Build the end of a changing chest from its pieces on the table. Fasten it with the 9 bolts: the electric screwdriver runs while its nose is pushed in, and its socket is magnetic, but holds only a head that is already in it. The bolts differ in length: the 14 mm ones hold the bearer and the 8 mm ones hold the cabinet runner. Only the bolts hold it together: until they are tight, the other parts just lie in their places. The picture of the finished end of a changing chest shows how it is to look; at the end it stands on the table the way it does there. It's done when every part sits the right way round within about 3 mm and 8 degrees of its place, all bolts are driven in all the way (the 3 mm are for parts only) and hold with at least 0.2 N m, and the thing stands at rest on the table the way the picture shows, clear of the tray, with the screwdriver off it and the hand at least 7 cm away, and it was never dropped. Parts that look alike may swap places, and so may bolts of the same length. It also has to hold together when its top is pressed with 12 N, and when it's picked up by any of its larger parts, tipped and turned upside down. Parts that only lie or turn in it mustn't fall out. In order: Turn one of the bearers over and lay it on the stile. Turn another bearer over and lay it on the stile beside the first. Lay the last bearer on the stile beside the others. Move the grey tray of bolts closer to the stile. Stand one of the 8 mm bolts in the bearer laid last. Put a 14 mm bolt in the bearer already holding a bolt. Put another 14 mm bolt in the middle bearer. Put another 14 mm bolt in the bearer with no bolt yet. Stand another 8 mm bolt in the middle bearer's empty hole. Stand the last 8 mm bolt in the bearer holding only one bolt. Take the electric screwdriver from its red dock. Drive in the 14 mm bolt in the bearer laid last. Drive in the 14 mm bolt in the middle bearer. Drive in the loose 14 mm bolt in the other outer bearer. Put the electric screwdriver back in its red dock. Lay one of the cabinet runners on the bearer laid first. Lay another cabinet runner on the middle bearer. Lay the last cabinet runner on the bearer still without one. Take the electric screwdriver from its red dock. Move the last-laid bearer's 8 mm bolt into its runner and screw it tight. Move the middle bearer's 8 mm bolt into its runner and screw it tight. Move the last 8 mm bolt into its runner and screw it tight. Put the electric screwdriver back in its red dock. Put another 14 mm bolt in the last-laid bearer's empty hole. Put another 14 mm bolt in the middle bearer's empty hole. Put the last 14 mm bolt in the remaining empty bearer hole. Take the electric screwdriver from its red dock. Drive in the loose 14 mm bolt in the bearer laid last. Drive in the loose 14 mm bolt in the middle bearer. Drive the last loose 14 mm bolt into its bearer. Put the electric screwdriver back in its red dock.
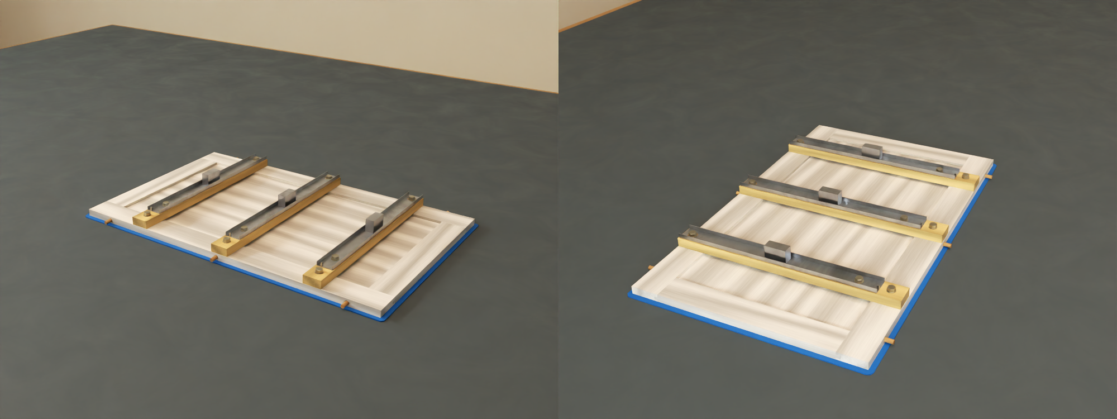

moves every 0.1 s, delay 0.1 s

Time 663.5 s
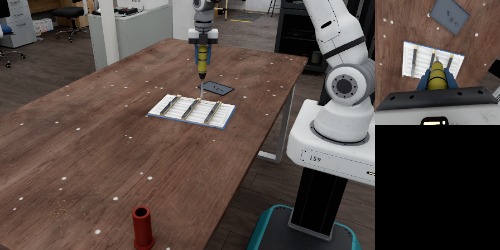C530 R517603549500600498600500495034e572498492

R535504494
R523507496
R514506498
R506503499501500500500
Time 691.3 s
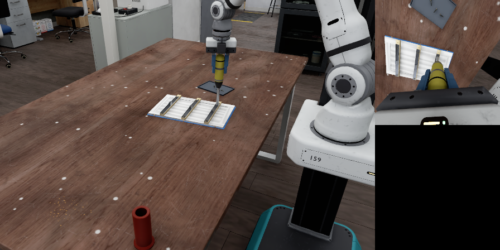C530 R530609542500600498600500495034e579493488

hold
hold
hold
hold
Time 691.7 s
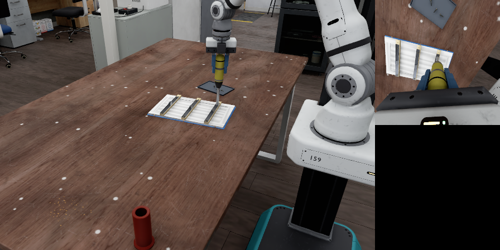C530 R530609542500600498600500495034e579493488

R500502500
R500494500
R500486500
R500488499
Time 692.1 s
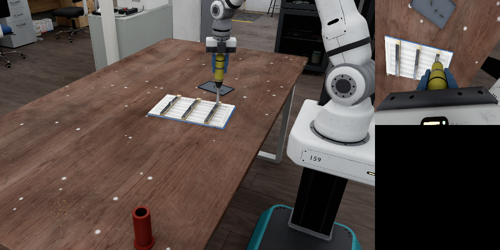C530 R530608542500600498600500495034e579492487

hold
hold
hold
hold
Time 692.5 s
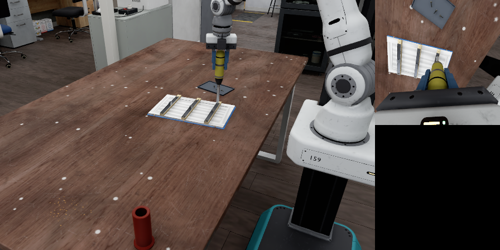C530 R530605541500600498600500495034e580492486

hold
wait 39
R500496499
R498487497500499500500
R496479490500498500500
